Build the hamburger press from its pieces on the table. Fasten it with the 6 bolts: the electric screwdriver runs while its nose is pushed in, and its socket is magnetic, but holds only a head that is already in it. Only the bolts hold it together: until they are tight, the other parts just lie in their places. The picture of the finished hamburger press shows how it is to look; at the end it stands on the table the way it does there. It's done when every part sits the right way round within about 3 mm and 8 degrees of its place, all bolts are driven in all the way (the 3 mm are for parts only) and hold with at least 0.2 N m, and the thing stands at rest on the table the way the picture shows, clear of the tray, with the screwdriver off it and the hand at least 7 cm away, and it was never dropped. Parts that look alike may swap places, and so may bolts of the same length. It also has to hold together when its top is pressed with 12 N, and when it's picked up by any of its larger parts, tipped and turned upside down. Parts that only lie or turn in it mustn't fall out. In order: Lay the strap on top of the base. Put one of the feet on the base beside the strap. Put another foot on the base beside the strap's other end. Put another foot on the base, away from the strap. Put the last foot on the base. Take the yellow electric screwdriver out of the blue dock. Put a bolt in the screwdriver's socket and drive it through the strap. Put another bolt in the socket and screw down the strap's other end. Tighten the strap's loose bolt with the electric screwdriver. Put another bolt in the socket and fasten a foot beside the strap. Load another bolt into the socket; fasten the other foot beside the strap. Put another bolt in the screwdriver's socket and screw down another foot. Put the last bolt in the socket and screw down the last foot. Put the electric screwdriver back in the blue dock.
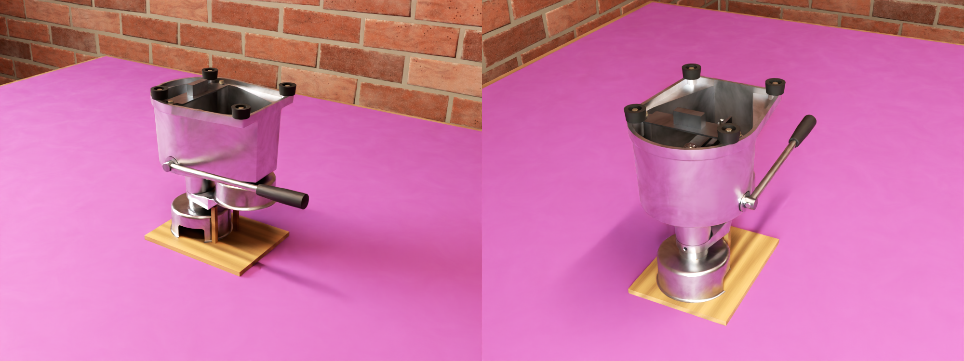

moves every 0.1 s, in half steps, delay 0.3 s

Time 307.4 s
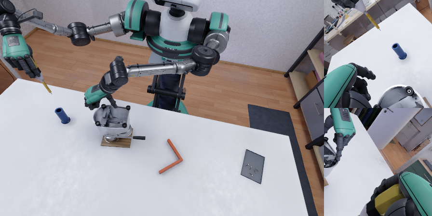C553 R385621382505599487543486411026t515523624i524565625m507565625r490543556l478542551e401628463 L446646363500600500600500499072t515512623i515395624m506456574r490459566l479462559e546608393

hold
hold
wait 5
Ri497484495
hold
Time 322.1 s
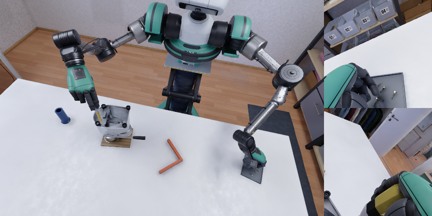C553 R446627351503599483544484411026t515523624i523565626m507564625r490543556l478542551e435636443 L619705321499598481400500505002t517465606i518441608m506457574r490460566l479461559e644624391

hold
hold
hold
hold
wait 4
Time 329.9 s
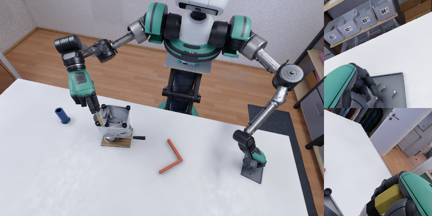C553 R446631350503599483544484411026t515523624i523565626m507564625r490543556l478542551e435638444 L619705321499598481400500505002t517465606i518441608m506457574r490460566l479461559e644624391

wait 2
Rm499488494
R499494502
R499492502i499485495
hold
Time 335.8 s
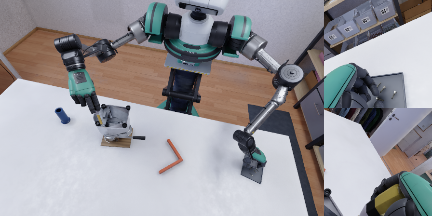C553 R446631350503599483544484411026t515523624i524565625m506564625r490543556l478542551e435638444 L619705321499598481400500505002t517465606i518441608m506457574r490460566l479461559e644624391

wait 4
R501500503
Ri497484495
R499500502
R499498502
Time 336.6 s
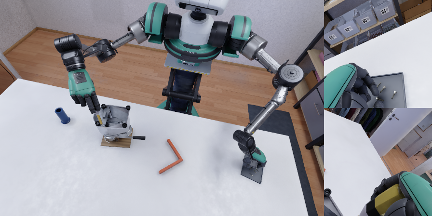C553 R446631350503599483544484411026t515523624i524565625m506564625r490543556l478542551e435638444 L619705321499598481400500505002t517465606i518441608m506457574r490460566l479461559e644624391

R501500503
hold
R502500501
R503500499
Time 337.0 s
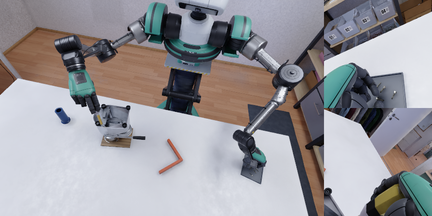C553 R446631350503599483544484411026t515523624i524565625m506564625r490543556l478542551e435638444 L619705321499598481400500505002t517465606i518441608m506457574r490460566l479461559e644624391

R501502498
R500502500
R499504502
R501504503
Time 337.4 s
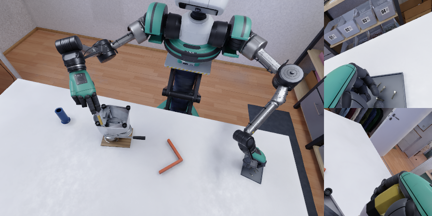C553 R446632350503599483544484411026t515523624i524565625m506564625r490543556l478542551e435639444 L619705321499598481400500505002t517465606i518441608m506457574r490460566l479461559e644624391

R501504503
R500502504
R500496500
hold
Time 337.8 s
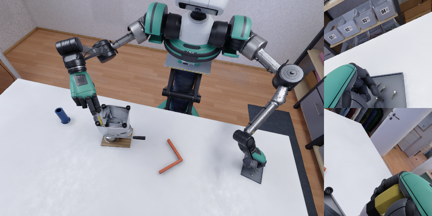C553 R446633350503599483544484411026t515523624i524565625m506564625r490543556l478542551e435639445 L619705321499598481400500505002t517465606i518441608m506457574r490460566l479461559e644624391

hold
hold
hold
hold
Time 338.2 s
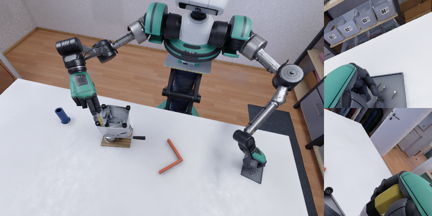C553 R446633350503599483544484411026t515523624i524565625m506564625r490543556l478542551e435639445 L619705321499598481400500505002t517465606i518441608m506457574r490460566l479461559e644624391

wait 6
Rt502528491
hold
hold
Rt503528491
hold
hold
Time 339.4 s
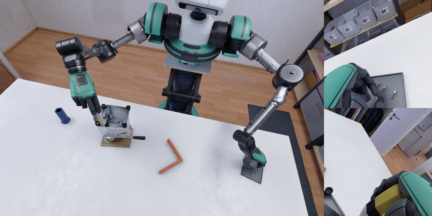C553 R446633350503599483544484411026t515523624i524565625m506564625r490543556l478542551e435639445 L619705321499598481400500505002t517465606i518441608m506457574r490460566l479461559e644624391

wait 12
Ri497484494
hold
hold
hold
hold
R501500503
R501504503
R499508502
R500510500
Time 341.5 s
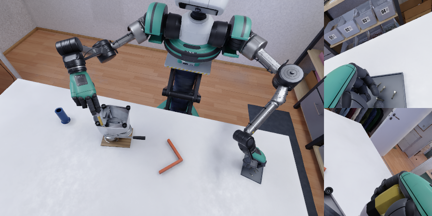C553 R446633350503599484544484411026t515523624i523565625m506564625r490543556l478542551e435639445 L619705321499598481400500505002t517465606i518441608m506457574r490460566l479461559e644624391

hold
hold
R500510500
hold
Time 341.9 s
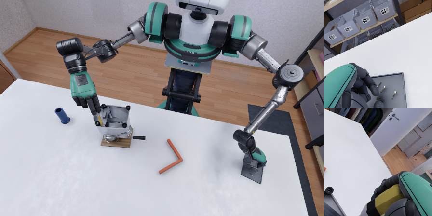C553 R446634350503598483543483412026t515523624i523565625m506564625r490543556l478542551e435640445 L619705321499598481400500505002t517465606i518441608m506457574r490460566l479461559e644624391

hold
hold
hold
R498510499
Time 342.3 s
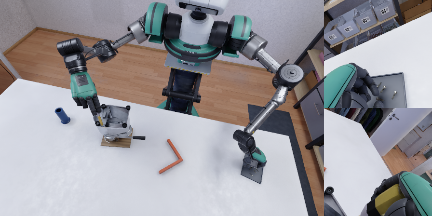C553 R446634350503598483543483412026t515523624i523565625m506564625r490543556l478542551e435640446 L619705321499598481400500505002t517465606i518441608m506457574r490460566l479461559e644624391

hold
hold
R500510500
hold
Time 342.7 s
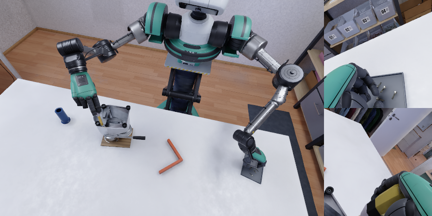C553 R446634350503598483543483412026t515523624i523565625m506564625r490543556l478542551e434640446 L619705321499598481400500505002t517465606i518441608m506457574r490460566l479461559e644624391

hold
R501510498
hold
hold
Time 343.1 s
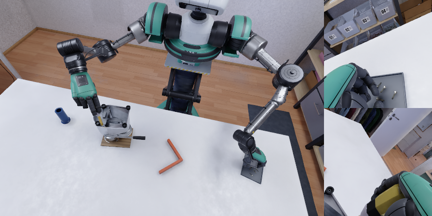C553 R446634350503598483543483412026t515523624i523565625m506564625r490543556l478542551e434640446 L619705321499598481400500505002t517465606i518441608m506457574r490460566l479461559e644624391

R498510499
hold
hold
Re508512495
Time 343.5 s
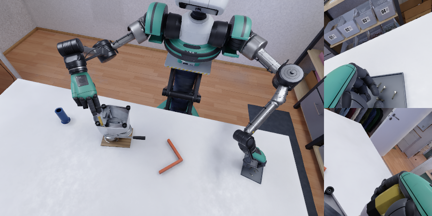C553 R446634350503598483543483412026t515523624i523565625m506564625r490543556l478542551e435640446 L619705321499598481400500505002t517465606i518441608m506457574r490460566l479461559e644624391

hold
R500508500
R501502498
R501496498
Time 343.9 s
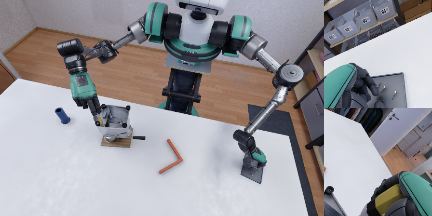C553 R446634350504598483543483412026t515523624i523565625m506564625r490543556l478542551e435641445 L619705321499598481400500505002t517465606i518441608m506457574r490460566l479461559e644624391

R498490499
R498482499
R500466500m500489495
R503458503
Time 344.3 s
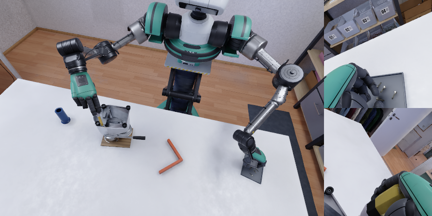C553 R446634350503599483544484411026t515523624i523565625m506564625r490543556l478542551e436641444 L619705321499598481400500505002t517465606i518441608m506457574r490460566l479461559e644624391

R503466503
R500478500
hold
hold
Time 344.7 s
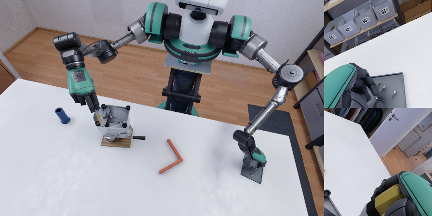C553 R446628350503599483544484412026t515523624i523565625m506564625r490543556l478542551e436638442 L619705321499598481400500505002t517465606i518441608m506457574r490460566l479461559e644624391

hold
R501496503
hold
hold
hold
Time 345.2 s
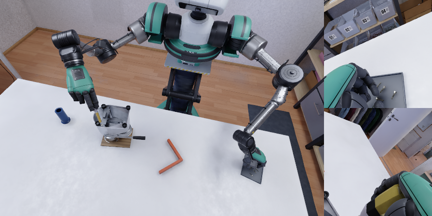C553 R446627350503599484544484411026t515523624i523565625m506564625r490543556l478542551e436637441 L619705321499598481400500505002t517465606i518441608m506457574r490460566l479461559e644624391

hold
hold
hold
hold
hold
hold
hold
hold
hold
hold
hold
hold
hold
hold
hold
hold
hold
hold
hold
Ri498485495
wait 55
L500500500
L502504494
L504510489
L509518482
L512526479
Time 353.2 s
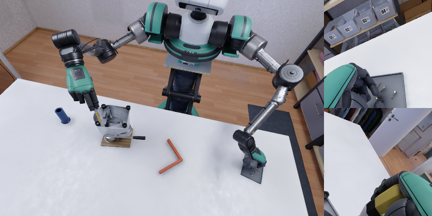C553 R446626350503599483544484411026t515523624i524565625m507564625r490543556l478542551e436637441 L619705321499598481400500505002t517465606i518441608m506457574r490460566l479461559e644624391

L510528480
L505524487
L502518494
L502512501
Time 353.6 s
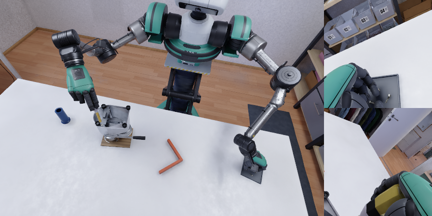C553 R446626350503599483544484411026t515523624i524565625m507564625r490543556l478542551e436637441 L620708318499598481400500505002t517465606i518441608m506457574r490460566l479461559e641626390

hold
hold
L500500500
hold
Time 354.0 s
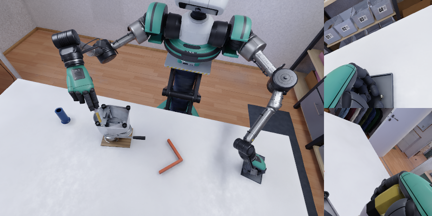C553 R446626350503599483544484411026t515523624i524565625m507564625r490543556l478542551e436637441 L621713316499598481400500505002t517465606i518441608m506457574r490460566l479461559e639628389

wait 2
L500502500
Lt500500501
L502504501
hold
L502504501i500501500
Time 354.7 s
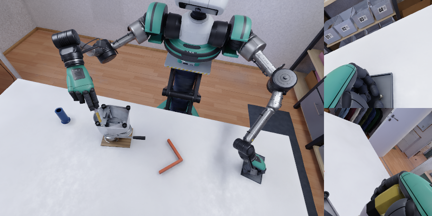C553 R446626350503599483544484411026t515523624i524565625m507564625r490543556l478542551e436637441 L621713316499598481400500505002t517465606i518441608m506457574r490460566l479461559e639628389

Lt501500500
Lt501498499i501503499m500500499r500500499l500500499
Lt501495498i501505498m500500497r500500497l500500497
Lt500495498i501505498
Lt500496498m500500497r500500497l501499497
Lt500497499i500502499m500500497r500500497l501499498
Li500502500m500500497l501499498
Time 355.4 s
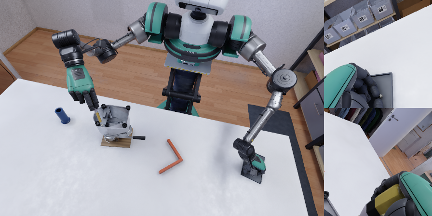C553 R446626350503599483544484411026t515523624i524565625m507564625r490543556l478542551e436637441 L621713316499598481400500505000t518462604i519445606m506457572r491459564l479461557e639628389

L499502502i500503500m500500497r499500497l500500498
L499504502t500497499m500500497l500500498
Lm500500497r500499497l500500498
Lt500496499i500504499m500500497l500499498
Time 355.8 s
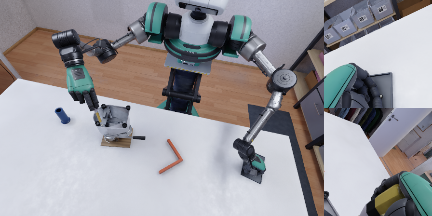C553 R446626350503599483544484411026t515523624i524565625m507564625r490543556l478542551e436637441 L621713316499598481400500505000t518460604i519446606m507457569r491459561l479460555e639629389

Lr500499498
Lm500499498r499499498l500499499
L502504501i501504498
Lm500499499r500499499
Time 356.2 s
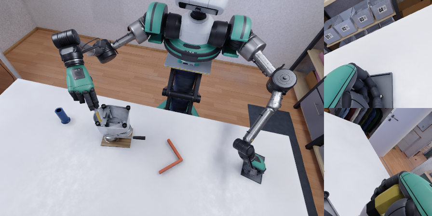C553 R446626350503599483544484411026t515523624i524565625m507564625r490543556l478542551e436637441 L621713316499598481400500505000t518460604i519446606m507456564r490459557l479459552e638629389

Lr500499499
hold
hold
hold
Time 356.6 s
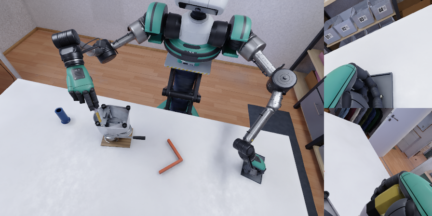C553 R446626350503599483544484411026t515523624i524565625m507564625r490543556l478542551e436637441 L621713316499598481400500505000t518459605i519446606m507455563r490458556l478458551e639629389

R502496501 L500500500
R503490499t503529491 L502488501
R503486499 L500472500
R508482501 L493452502497502503500t500496498
R514482503 L480442507493506506500i500505498
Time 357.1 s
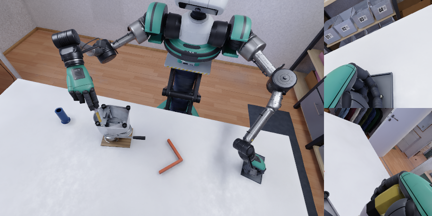C553 R446626350503599483544484411026t515523624i524565625m507564625r490543556l478542551e436637441 L621713316499598481400500505000t518459605i519446607m507455563r490457556l478458551e639629389

R520482503t503528491 L463450518487514512500
R529484503 L445464526480520518500
R540484502 L439472530478522524500t501495498i501505497e542484529
R551484502t503529491 L438474528477522526500
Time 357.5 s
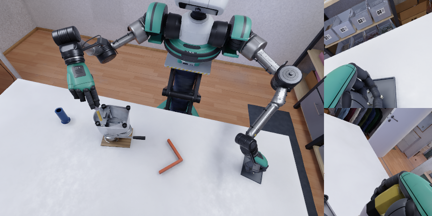C553 R447623350503599483543484411026t515523624i524565625m507564625r490543556l478542551e436635440 L618703316495597478400497508000t518459605i519446607m507455563r490457556l478458551e643625391

R555484502 L438476528478522524500
R558486501 L437478529476522523500
R558486501 L435478529476522523500
R557484503 L434478526476522523500
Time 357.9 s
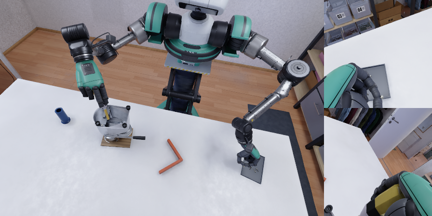C553 R456621350503599483544484411026t515523624i524565625m507564625r490543556l478542551e437635438 L605697322476590465404484525000t518459605i519447607m507455563r490457556l478458551e651622397

R557484503 L436474522476522523500
R557484503 L438474523478522524500e515498517
R558486505 L438476523478524524500
R557488507 L436476522476524523500
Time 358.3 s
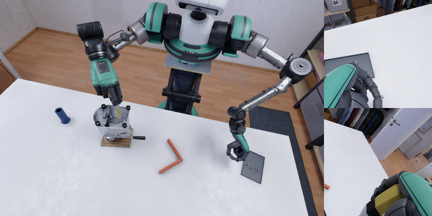C553 R468618350503599483544484411026t515523624i524565625m507564625r490543556l478542551e440635434 L590692327456578456413475543000t518459605i519447607m507455563r490457556l478458551e656623402

R556490504 L436480527476522523500
R557488503 L434482526476522523500e506528511
R558488501 L433482523476522523500e504550517
R558488501 L434480522476524523500e503566525
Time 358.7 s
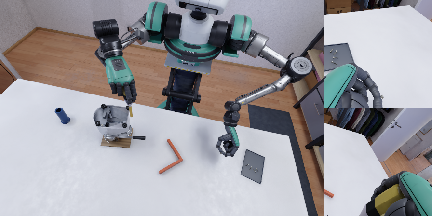C553 R479616351503599483543484411026t515523624i524565625m507564625r490543556l478542551e443635431 L578687331439564453425471559000t518459605i519447607m507455563r490457556l478458551e659623404

R559486501 L436478522475522525500e501572530
R561488502 L438478523475522525500e495576530
R561488502 L436478522476522523500e488578532
R559488503 L435478520476522523500e481580531
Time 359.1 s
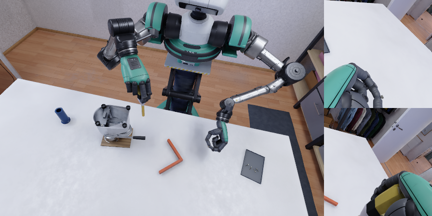C553 R490614351503599483543484411026t515523624i524565625m507564625r490543556l478542551e447633426 L563683336422545456440471575000t518459605i519447607m507455563r490457556l478458551e659632408

R555486502 L433478519475522525500e473580532
R553488501 L432480521476522523500
R551490502501498498500 L433480523476522523500
R544496502 L432482525476522523500
